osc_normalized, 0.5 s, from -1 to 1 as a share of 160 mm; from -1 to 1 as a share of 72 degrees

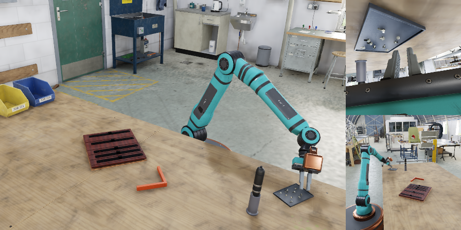R 461 747 46, 69 22 -69, -33 94 -3, 16. Base. Camera 1670 808 858, -77 -47 -43, -54 84 5

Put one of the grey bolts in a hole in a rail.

[0.007, 0.004, -0.040, -0.002, 0.000, 0.006, 0.71, 0.000, 0.000, 0.000]
